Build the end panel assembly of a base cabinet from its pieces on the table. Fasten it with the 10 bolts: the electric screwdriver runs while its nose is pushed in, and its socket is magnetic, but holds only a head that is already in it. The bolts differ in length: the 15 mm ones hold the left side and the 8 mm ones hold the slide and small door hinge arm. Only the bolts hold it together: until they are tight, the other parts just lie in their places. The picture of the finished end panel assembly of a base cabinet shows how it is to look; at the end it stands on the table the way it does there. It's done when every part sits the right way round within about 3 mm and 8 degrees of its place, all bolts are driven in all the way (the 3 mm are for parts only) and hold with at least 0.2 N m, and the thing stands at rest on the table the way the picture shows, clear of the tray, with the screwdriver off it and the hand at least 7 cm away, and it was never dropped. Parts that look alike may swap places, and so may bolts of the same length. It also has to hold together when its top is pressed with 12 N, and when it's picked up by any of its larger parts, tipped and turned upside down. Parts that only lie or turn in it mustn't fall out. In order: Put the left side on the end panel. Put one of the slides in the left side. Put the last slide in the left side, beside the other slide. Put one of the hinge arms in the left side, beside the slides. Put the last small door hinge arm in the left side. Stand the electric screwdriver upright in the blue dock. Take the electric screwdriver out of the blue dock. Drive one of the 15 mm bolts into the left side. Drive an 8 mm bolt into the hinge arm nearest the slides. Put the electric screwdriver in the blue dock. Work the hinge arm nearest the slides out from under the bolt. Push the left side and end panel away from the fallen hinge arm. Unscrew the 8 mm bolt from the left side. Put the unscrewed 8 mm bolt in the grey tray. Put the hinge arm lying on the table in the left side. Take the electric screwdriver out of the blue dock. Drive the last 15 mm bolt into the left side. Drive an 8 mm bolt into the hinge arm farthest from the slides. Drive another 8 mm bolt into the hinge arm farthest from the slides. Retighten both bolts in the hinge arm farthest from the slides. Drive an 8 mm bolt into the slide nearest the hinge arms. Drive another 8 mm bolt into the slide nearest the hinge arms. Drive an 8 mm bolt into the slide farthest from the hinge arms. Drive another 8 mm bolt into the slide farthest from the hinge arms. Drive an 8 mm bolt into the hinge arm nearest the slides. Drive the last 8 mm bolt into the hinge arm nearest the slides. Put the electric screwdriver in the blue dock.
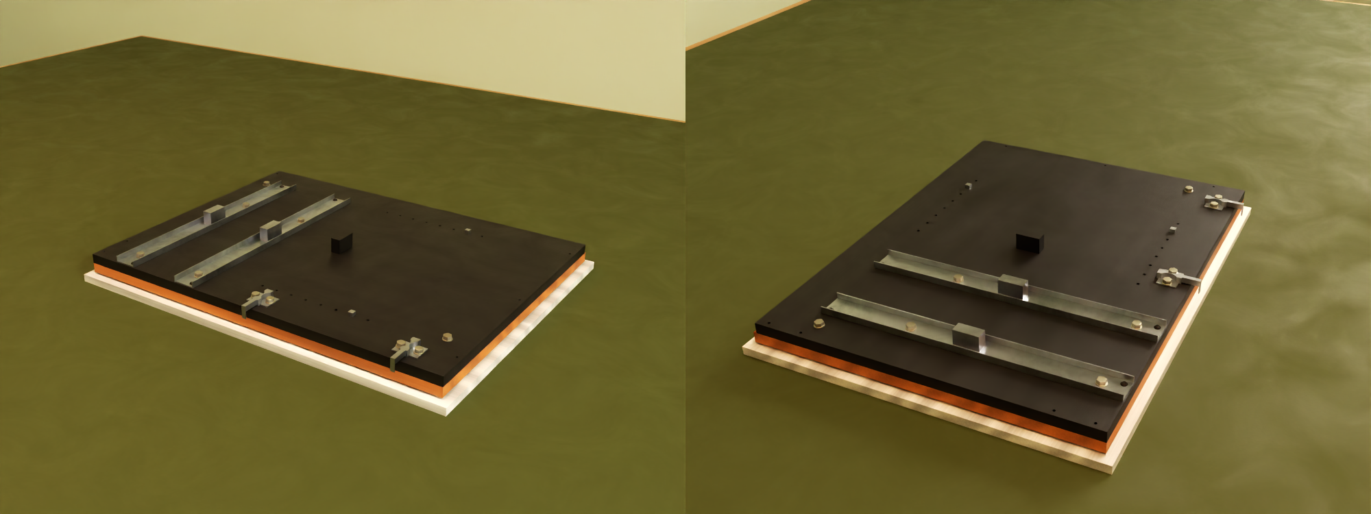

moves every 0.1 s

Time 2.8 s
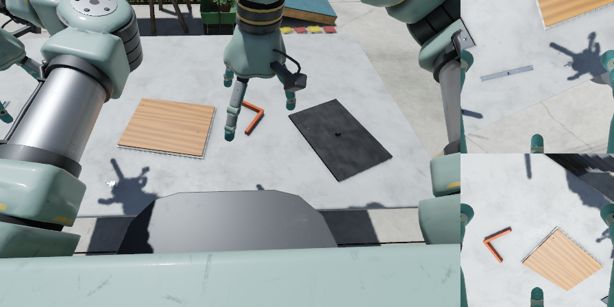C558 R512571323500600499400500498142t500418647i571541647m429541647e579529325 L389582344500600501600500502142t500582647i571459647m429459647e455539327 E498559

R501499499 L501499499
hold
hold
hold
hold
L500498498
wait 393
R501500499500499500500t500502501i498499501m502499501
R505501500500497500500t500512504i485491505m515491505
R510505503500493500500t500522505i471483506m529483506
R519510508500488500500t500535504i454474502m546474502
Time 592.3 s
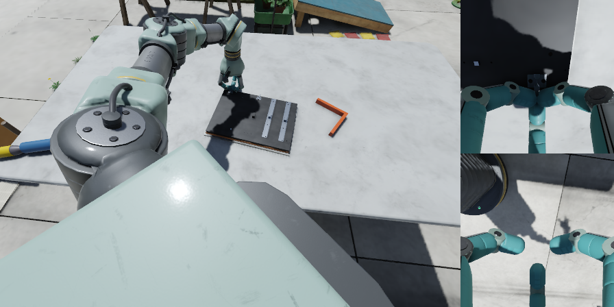C558 R625584225500600499587500451030t500477633i520512633m480512632e621538155 L504645420500600500403500478000t500508632i507495632m495497632e463565366 E550559

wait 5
Lt500498499i498503498m501501499
Lt500499500i499501500
Lt500501500i501500500m499500500
Lt500502500i502499500m498499500
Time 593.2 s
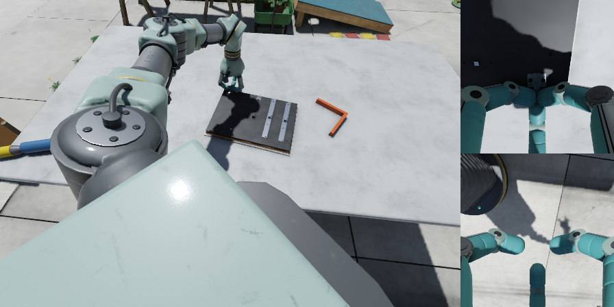C558 R625584225500600499587500451030t500477633i520512633m480512632e621538155 L504645420500600500402500478000t500509633i508495633m495497632e463565366 E550559

Lt500504499i503498499m497498500
Lm497498500
Lt500502500
Li501500500m497498500
Lm497499501
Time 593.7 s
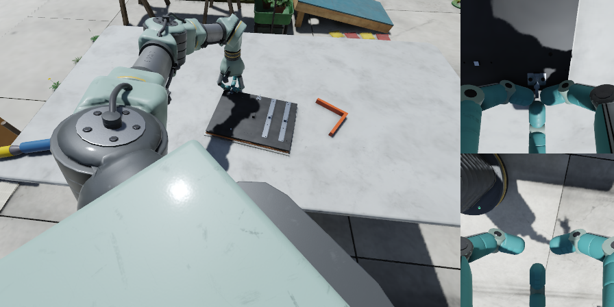C558 R625584225500600499587500451030t500477633i520512633m480512632e621538155 L504645420500600500402500478007t500512632i511493632m492495632e463565366 E550559

L500496498
L500493498t500505500i504498501m494497501
L500486498t500513500i511494500m488493500
L499481499t500517501i515492500m485491500
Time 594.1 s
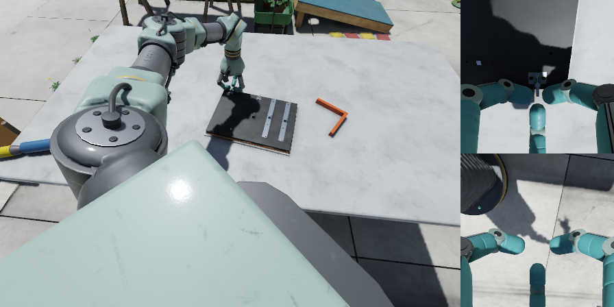C558 R625584225500600499587500451030t500477633i520512633m480512632e621538155 L504644420500600500402500478017t500517633i514492633m486492633e462564367 E550559

L499479499t500513502
L499481499t500507500
L499487499
hold
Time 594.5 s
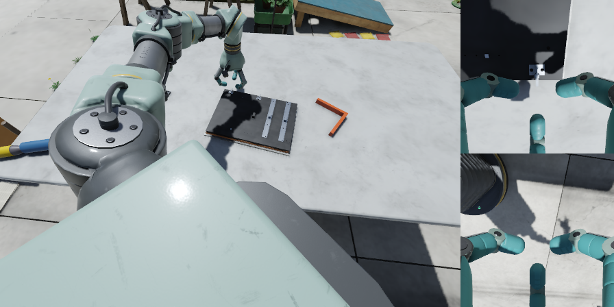C558 R625584225500600499587500451030t500477633i520512633m480512632e621538155 L504639420500600500403500478043t500530634i526486632m475486633e460561367 E550559

hold
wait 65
Rt500498502i502501502m498501502
Rt500486511i513507511m487507511
Rt500469515i531518516m468518516
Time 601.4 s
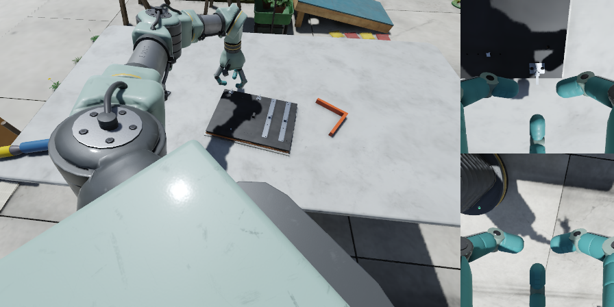C558 R625584225500600499587500451036t500474636i523513636m478513636e621538155 L504638420500600500402500478044t500530633i526485632m474485633e461561367 E550559

Rt500450512i544525512m455525512
Rt500459505i539523504m460523504
Rt500471499i525514498
Rt500487498
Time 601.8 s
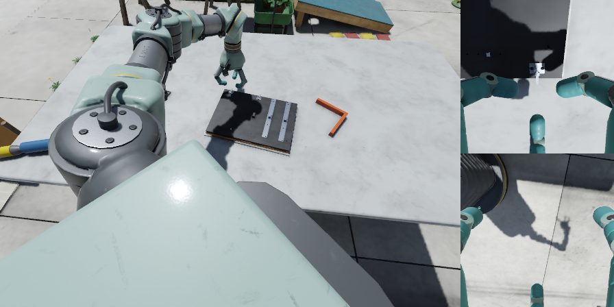C558 R625584225500600499587500451139t500424648i568539648m432539648e621538155 L504638420500600500402500478044t500530633i526485632m474485633e461561367 E550559

hold
hold
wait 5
R498499500500501500500t500502501i498499501m502499501 L500496498
R496499503500504500500t500506502i493496503m507496503 L500492498
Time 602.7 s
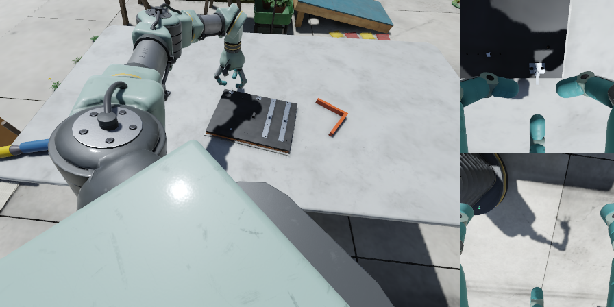C558 R625584225500600499587500451142t500418647i571541647m429541647e621538155 L504638420500600500402500478044t500530633i526485632m474485633e460561367 E550559

R492500509500508500500t500508502i490494503m510494503 L500486496500501501500
R487500516500514500500t500508502i490494503m510494503 L500479493500502501500
R481500525500521500500t500504501i494497502m506497502 L501471486499506500500
R475500534500528500500t500503500i495498501m505498501 L503464479500510500500
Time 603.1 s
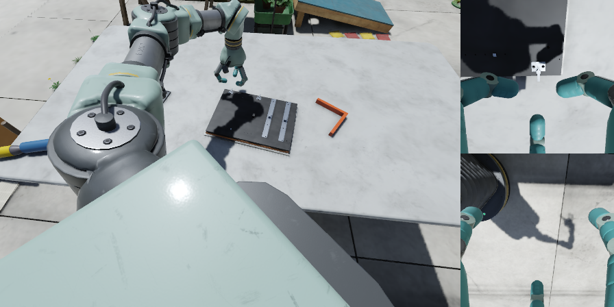C558 R623584228500600499582500443127t500426649i561535650m439535650e623538160 L504634419499600500402499479044t500530633i526485632m474485633e458558367 E550559

R469500541501535500500i498499500m502499500 L505460470500514500500
R465500547501540500500t500502500i497498500m503498500 L508457462500519500500
R462501550501544500500t500502499i498499499m501499499 L509456454499523500500
R459501552500546500500t500504499i496498499m504498499 L510456447499526500500
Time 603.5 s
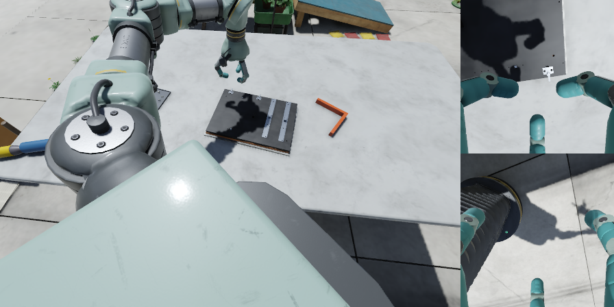C558 R613585242500600499553499415119t500429649i557533651m443533651e628539175 L506621409500600500400500497044t500530633i526485632m474485633e450552366 E550559

R457501553500547500500i498499499m502499499 L510457443499528500500
R456502555501547500500t500505500i496498499m504497499 L510458441499529500500
R456502555501547500500t500504500i497498499m503498499 L510458440499529500500
R456502555501547500500t500505500i495497499m505497499 L509457439499530500500
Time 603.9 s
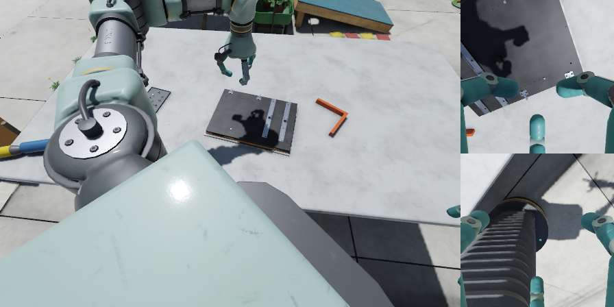C558 R600585259500600499507499400109t500435649i553531649m447530649e630543198 L509609392500600500404500526044t500530633i526485632m474485633e444547365 E550559

R458501553501546500500t500506499i495497499m505497499 L509456439500530500500
R460501549501543500500t500507499i495497499m506497499 L510456440500530500500
R465500544501538500500t500507499i494497499m506497499 L510458441499529501500e506481501
R470500537500533500500t500507499i494496499m507496499e484506549 L510461443499527501500
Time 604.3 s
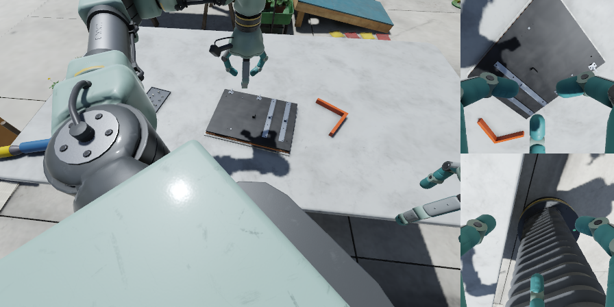C558 R588586275500600499462500408094t500442648i547527648m453527648e626546219 L512596374500600500416500555044t500530633i526485632m474485633e443542364 E550559

R477500528500526500500t500508499i493496498m507496498 L508465448499524501500e511482502
R483500520501519500500t500498500i505503499m494503499 L506469456499521500500
R489501511501512500500t500495500 L505476465499517500500
R494499506 L503481474500512500500
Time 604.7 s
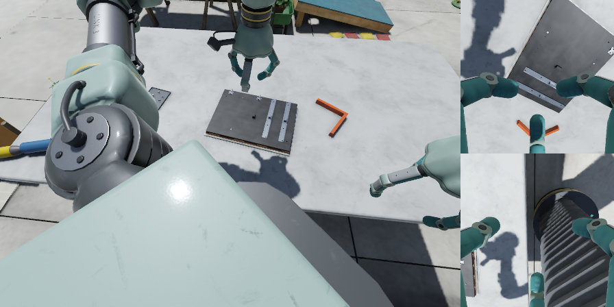C558 R582587283500600499441499419093t500444647i546527647m453527647e623549230 L514587360499600500431500573044t500530633i526485632m474485633e445538364 E550559

L502487483500508500500
L501493490
hold
Ri501500500
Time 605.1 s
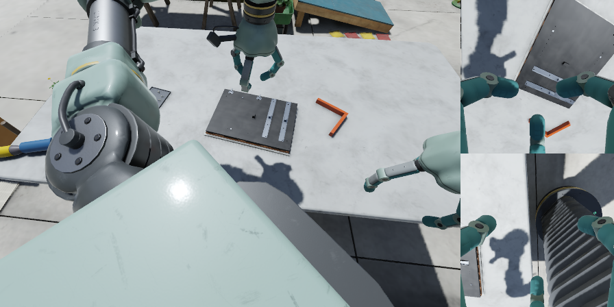C558 R582586284500600500439500421099t500442647i549529647m450529647e622548231 L515584356499600500437499577044t500530633i526485632m474485633e446536365 E550559

hold
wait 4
B499501501
B494507505
B486516512
